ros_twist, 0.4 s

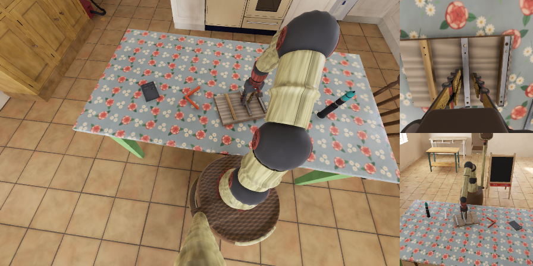R 494 -292 806, 1 0 -100, -9 -100 0, 30. Base. Camera 33 169 1623, 38 -13 -91, -31 -95 0

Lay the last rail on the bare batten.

twist: {linear: {x: 0.000, y: 0.001, z: 0.066}, angular: {x: 0.00, y: 0.00, z: 0.00}}
gripper: {position: 0.030}
cmd_vel: {linear: {x: 0.000, y: 0.000}, angular: {z: 0.000}}
